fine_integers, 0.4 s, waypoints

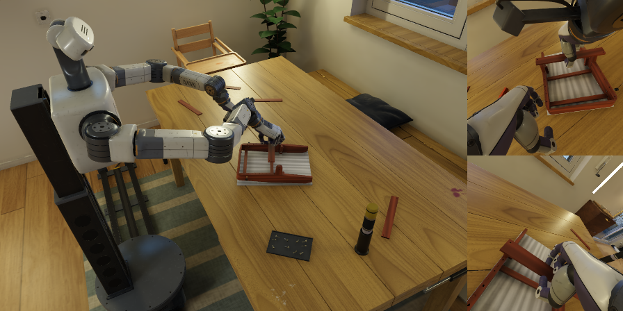R 693 -114 119, 3 4 -100, 86 -51 1, 12, tips 17 28 107, 18 65 107, 7 45 63, -10 43 56, -22 41 51. L 586 38 131, -30 -24 -92, -95 20 26, 28, tips 16 -17 107, 16 -77 107, 6 -43 74, -10 -40 66, -21 -39 59. Base. Camera 125 -1159 1037, 27 73 -63, 91 -40 -7
69300,-11376,11898,-27189,-15387,-693,1170,1713,2832,10660,1841,6488,10677,658,4517,6255,-982,4325,5572,-2173,4144,5076,58555,3835,13133,17763,-20959,-227,2763,1615,-1739,10652,1610,-7665,10719,612,-4337,7375,-982,-4038,6560,-2139,-3892,5944,0,0,0

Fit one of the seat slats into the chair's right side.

69410,-11437,11351,-27184,-15545,-756,0,1735,3605,10386,1950,5715,10328,661,4441,6315,-993,4351,5552,-2135,4144,5077,58466,3445,11821,16484,-25429,-75,2745,1565,-1717,10594,1587,-7658,10721,613,-4338,7386,-988,-4122,6486,-2138,-3906,5909,-1,-1,0
